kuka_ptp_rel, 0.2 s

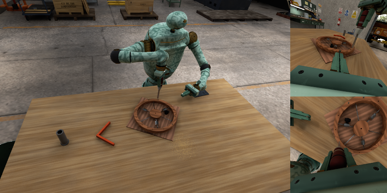R joints 123 71 -95 130 -116 110 -6, 422 -286 955, 9 5 -99, 50 -87 0, 35. L joints 54 20 -63 89 -70 36 -85, 502 -110 841, 7 -99 -9, -100 -7 0, 2. Torso joints 212. Base. Camera 1128 -873 1631, -62 41 -66, 50 86 6

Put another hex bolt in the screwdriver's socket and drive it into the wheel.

R: PTP_REL {A1 -0.62, A2 -0.16, A3 -0.15, A4 -0.17, A5 -0.28, A6 -0.62, A7 0.25}
R: GRIP(24.7)
L: PTP_REL {A1 0.00, A2 -0.03, A3 0.01, A4 -0.07, A5 0.01, A6 0.04, A7 -0.04}
L: GRIP(0.0)
